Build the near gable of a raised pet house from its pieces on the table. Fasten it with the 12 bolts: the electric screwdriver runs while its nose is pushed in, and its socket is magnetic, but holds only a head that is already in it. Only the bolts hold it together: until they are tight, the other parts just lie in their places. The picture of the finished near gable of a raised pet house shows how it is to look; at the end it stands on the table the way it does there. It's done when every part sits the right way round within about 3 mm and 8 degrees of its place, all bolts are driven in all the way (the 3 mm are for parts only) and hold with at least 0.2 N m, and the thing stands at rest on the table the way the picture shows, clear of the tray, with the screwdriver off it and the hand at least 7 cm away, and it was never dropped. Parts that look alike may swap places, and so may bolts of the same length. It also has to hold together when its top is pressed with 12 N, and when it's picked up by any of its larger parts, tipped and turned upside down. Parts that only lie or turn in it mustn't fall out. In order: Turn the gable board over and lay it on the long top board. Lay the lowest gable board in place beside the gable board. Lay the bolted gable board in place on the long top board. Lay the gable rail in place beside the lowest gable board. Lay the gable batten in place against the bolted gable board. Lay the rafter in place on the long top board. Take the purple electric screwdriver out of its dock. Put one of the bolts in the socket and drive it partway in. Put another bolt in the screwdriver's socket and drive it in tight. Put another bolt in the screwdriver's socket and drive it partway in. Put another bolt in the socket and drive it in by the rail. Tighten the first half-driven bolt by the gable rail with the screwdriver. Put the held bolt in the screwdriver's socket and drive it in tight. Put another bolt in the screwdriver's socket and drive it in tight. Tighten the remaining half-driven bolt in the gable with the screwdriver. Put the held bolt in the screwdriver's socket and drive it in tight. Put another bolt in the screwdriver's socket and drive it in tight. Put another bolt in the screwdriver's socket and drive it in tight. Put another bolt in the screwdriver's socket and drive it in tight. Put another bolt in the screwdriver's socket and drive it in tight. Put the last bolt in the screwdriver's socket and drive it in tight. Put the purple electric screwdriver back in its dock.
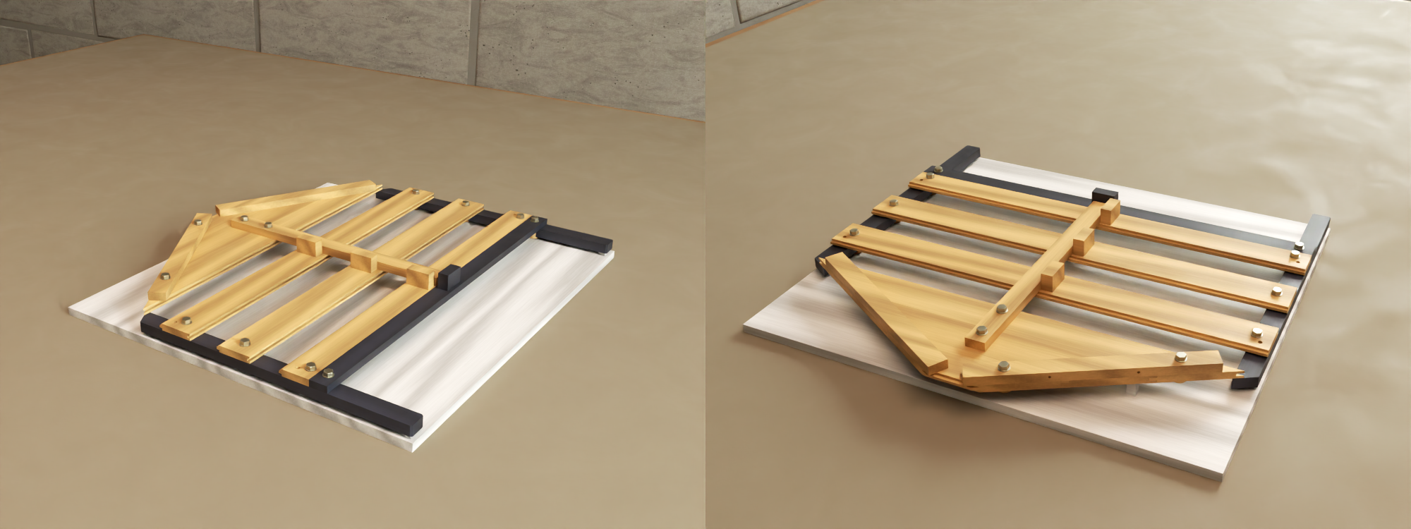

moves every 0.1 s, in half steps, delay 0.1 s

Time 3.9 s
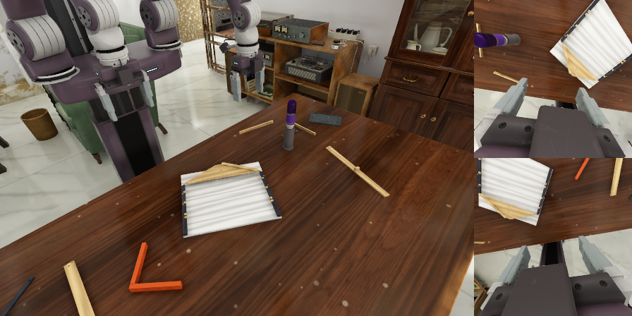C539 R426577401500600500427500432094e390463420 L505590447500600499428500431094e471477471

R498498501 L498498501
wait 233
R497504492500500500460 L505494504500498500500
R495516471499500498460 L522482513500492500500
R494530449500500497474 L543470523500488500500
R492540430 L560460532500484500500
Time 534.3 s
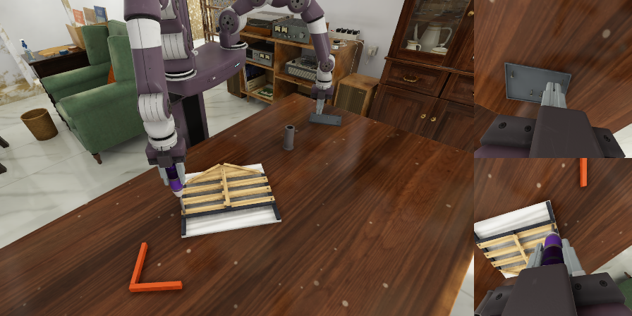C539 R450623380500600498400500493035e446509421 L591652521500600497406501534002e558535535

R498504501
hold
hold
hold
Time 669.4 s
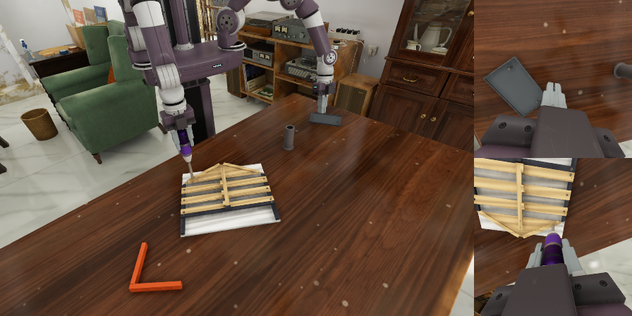C539 R450620419502600498411501455035e432504454 L588643504499596472417484447002e549530532

L466478453487446525500
L465480454486446528500
L465480454487448530500
L465478457489448531500
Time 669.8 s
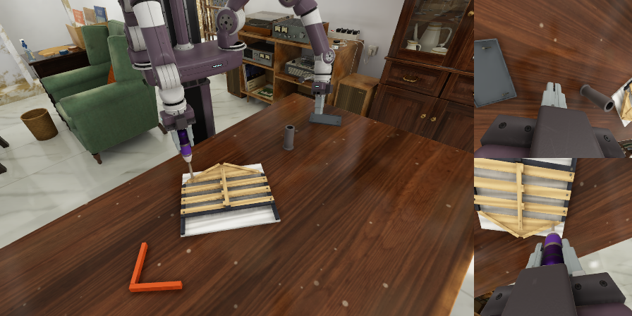C539 R450620419502600498411501455035e432504454 L580639495494592462449465422002e548527529

L463476458490450533500
L461478459492450536500
L460478460492452539500
R498506501 L459478463493452540500
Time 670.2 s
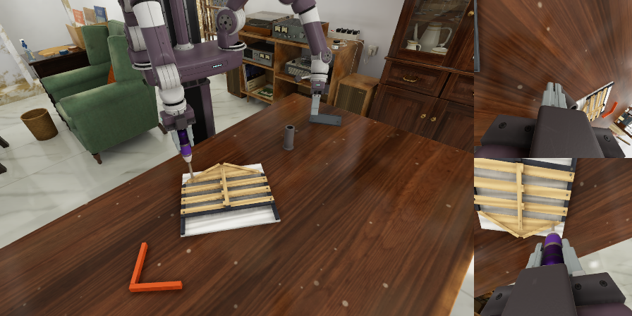C539 R450620419502600498411501455035e432504454 L573634486487588454491452412002e546525527

L459476463497454542500
L458474464498456544500
L456476465499458546500
L456476468502458546500
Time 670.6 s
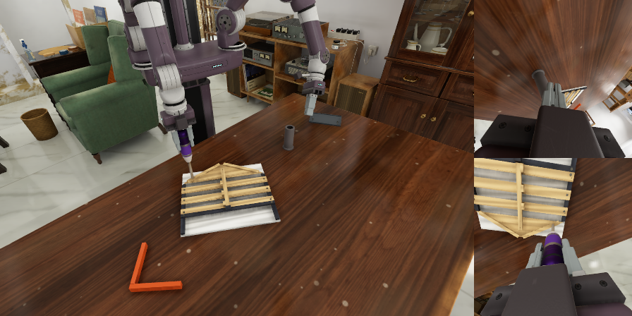C539 R451620419502600498411501455035e432504454 L564630478478581446536455418002e546523524

L454478469504460548500
L454478472505464546500
R497506502 L457478477507466545500
L467482483507476535500
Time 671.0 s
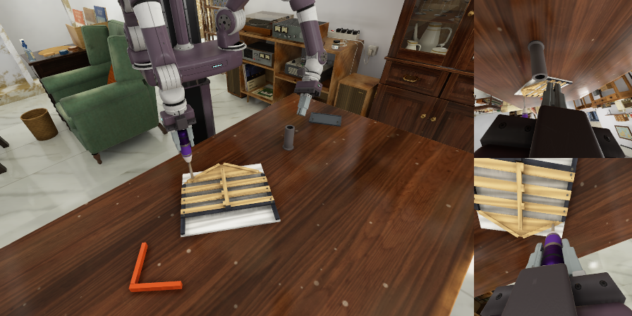C539 R451620419502600498411501454035e432504454 L555625472468574441570477432002e545521521

L476488488505486524500
L488492494502492513500
L493496498
L496498501500498503500
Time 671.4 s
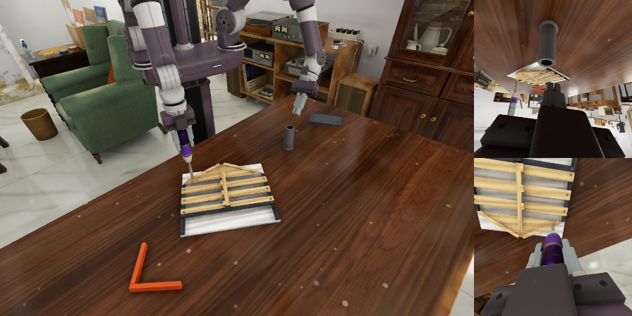C539 R450621419502600498411501455035e432504454 L551623470463571440579491440002e545521520

R497504502
R497498502
R498494501
R498496501
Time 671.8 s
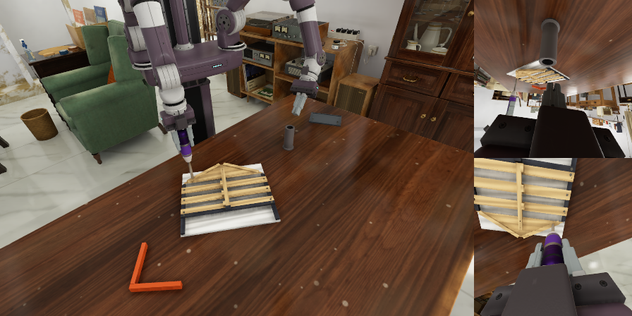C539 R450620419502600498411501455035e432503454 L551623470462570440580492440002e545521520

L497498500
hold
L498498501
hold
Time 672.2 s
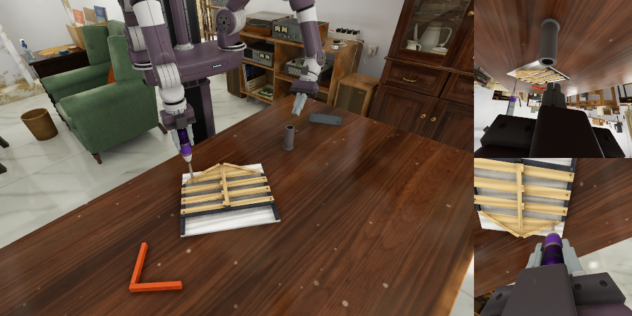C539 R450620419502600498411501455035e432503454 L551623470462570440580492440002e545521520

hold
hold
hold
hold
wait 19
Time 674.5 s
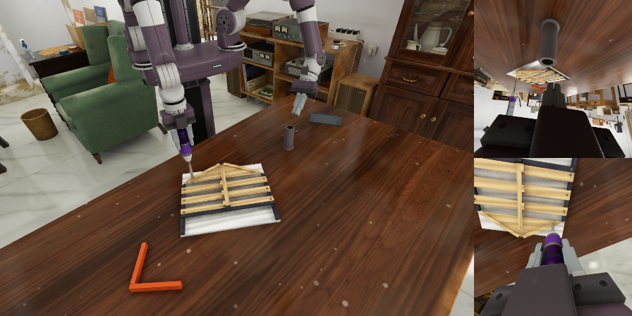C539 R450620419502600498411501455035e432503454 L551623470462570440580492440002e545521520

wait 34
L494498499
R490498497502500496500 L476502485500506500500
R484498492506500491500 L453506468500516500500
R475498487509500486500 L429510456500522500500
R467498483511500482500 L414512453500526500500
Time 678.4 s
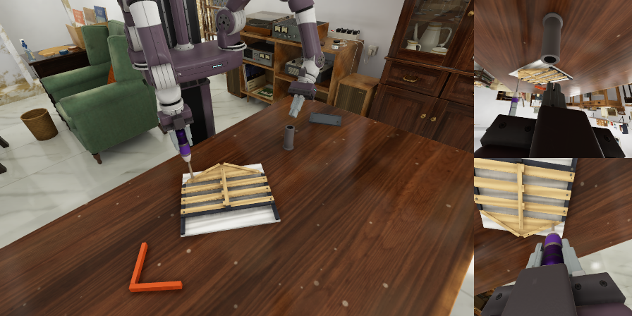C539 R449620418508600501411507455035e428504452 L544625465458570443575492434002e542522514

R461500482511502479500 L406514453500530500500
R458502481510502477500 L407514457497530500500
R458506481510500477500 L425508471497522500500
R460510480510500477500 L448502484500514500500
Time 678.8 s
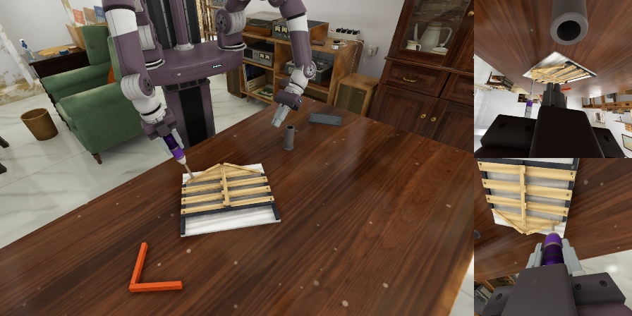C539 R441621414527596510414529457035e416509446 L525628455447571453560492420002e534525504

R466504485508500481500 L471500495500508500500
R476502491505500486500 L486500498498506501500
R486492495 L496500501
R493482498 L498498501
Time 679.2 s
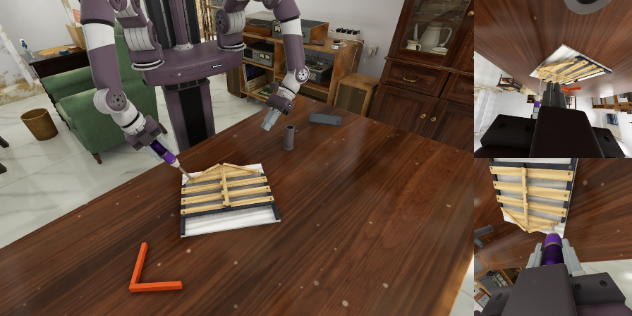C539 R435622411540590516420543459035e409513442 L519628453444570456555492417002e532526502

R498462501
R505446504
R528436507500500497500
R554436514500498493500
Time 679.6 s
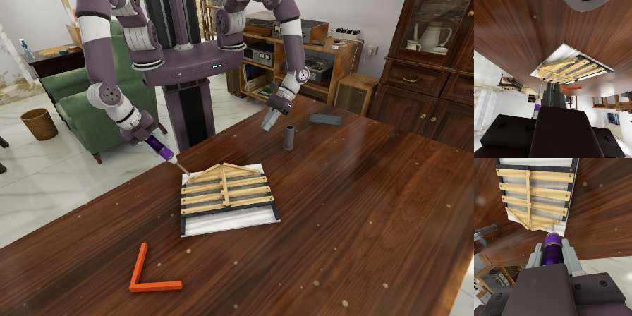C539 R436614411540590516419543459034e410506446 L519628453444570456555492417002e532525502

R574448522498498491500
R587462529497498490500
R590472532499496488500
R588474536500496487500
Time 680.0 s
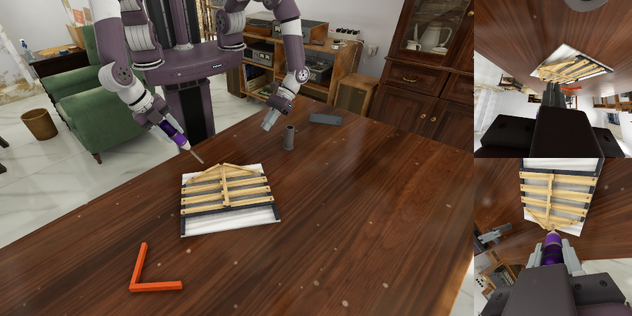C539 R452605415545588515423547457035e418501452 L519628453444570456555492417002e532525502

R586472540502496486500
R585472549504494485500
R581470554504494485500
R578468556505494486500
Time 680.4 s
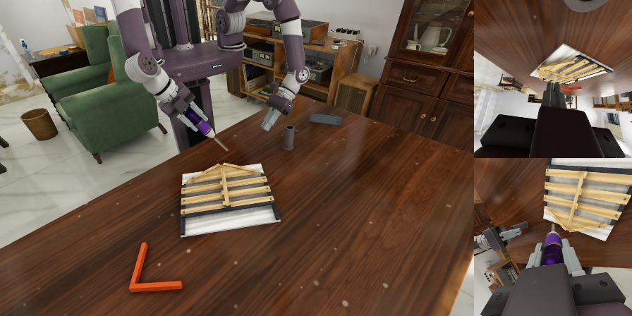C539 R471600424552583518429554455035e425498457 L519628453444570456555492417002e532525502

R575470559508494487500
R571472557508492487500
R554478547506494488500
R535482533506496491500
